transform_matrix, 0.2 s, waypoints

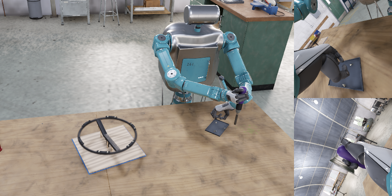R 771 24 378, 46 78 42, 86 -51 3, 0, tips 67 95 78, 21 30 76, 5 28 63. L 510 28 37, -2 -7 -100, 32 94 -7, 4, tips 17 -33 106, 18 -61 108, 6 -43 74. Base. Camera 1853 -821 1093, -82 24 -52, 25 97 5
right matrix: -0.238 0.857 0.457 0.771 -0.349 -0.515 0.783 0.024 0.906 0.026 0.422 0.378; gripper: 0.000; thumb: 0.067 0.095 0.078; index: 0.021 0.030 0.076; middle: 0.005 0.028 0.063
left matrix: -0.946 0.325 -0.018 0.510 0.325 0.943 -0.066 0.028 -0.005 -0.068 -0.998 0.037; gripper: 0.004; thumb: 0.017 -0.033 0.106; index: 0.018 -0.061 0.108; middle: 0.006 -0.043 0.074
base: 0.000 0.000 0.000

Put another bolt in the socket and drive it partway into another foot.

right matrix: -0.235 0.858 0.457 0.772 -0.345 -0.514 0.786 0.024 0.908 0.027 0.417 0.379; thumb: 0.064 0.095 0.080; index: 0.022 0.031 0.066; middle: 0.006 0.033 0.057
left matrix: -0.949 0.316 -0.024 0.501 0.317 0.945 -0.077 0.027 -0.002 -0.080 -0.997 0.019; thumb: 0.017 -0.033 0.107; index: 0.017 -0.061 0.108; middle: 0.006 -0.043 0.075
